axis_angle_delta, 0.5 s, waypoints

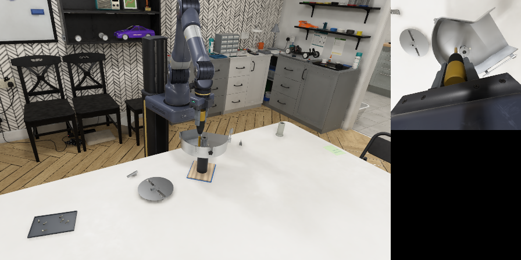R 440 -172 280, 0 0 -100, -14 99 0, 36. Base. Camera 1180 -896 776, -65 61 -46, 66 75 5

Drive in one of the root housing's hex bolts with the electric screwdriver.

position: 0.0 0.0 -0.7; rotation: 0.18 0.98 -0.08 0.2; gripper: 0.0
base: 0.0 0.0 0.0
